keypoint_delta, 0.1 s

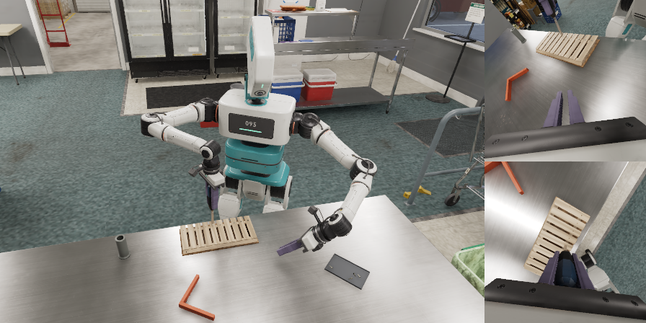R -100 881 1017, 0 100 0, -55 0 83, 30. L 177 942 825, -66 73 20, 54 27 80, 13. Base. Camera 1035, 2 55 83, 100 -3 0

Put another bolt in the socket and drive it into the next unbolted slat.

R500499500484500526517500475 L540492499530522492524522496 B500500500
